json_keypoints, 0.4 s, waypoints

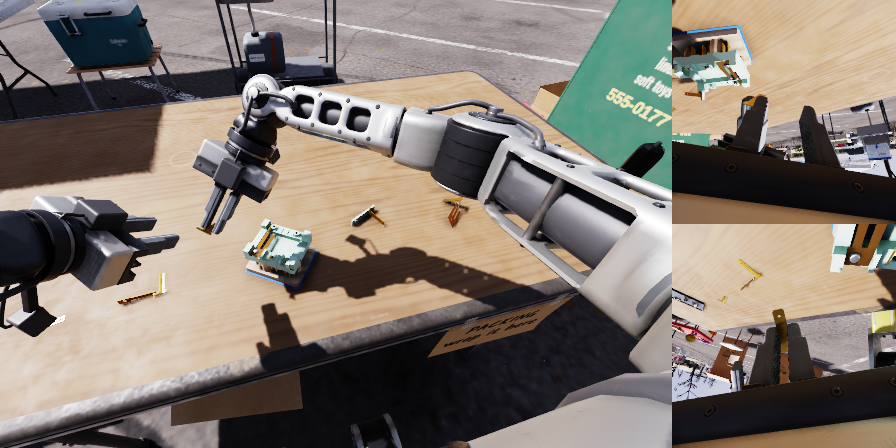R 463 92 143, -33 60 -73, -49 -77 -41, 10. L 434 160 175, 61 -37 -70, 70 66 27, 34. Base. Head -15 49. Camera 115 -20 494, 63 -17 -75, -26 -97 0
{"right": {"points": [502.8, 19.8, 230.6, 470.1, 103.2, 149.3, 455.5, 80.3, 137.2]}, "left": {"points": [360.1, 203.6, 258.8, 452.6, 177.6, 182.0, 414.6, 141.9, 167.4]}, "base": [0.0, 0.0, 0.000], "head": [-0.263, 0.855]}

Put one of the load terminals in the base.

{"right": {"points": [517.6, 45.5, 218.3, 484.1, 133.3, 142.4, 465.2, 115.5, 135.0]}, "left": {"points": [360.2, 203.6, 258.8, 452.8, 177.5, 182.1, 414.7, 141.8, 167.5]}, "base": [0.0, -0.1, 0.000]}
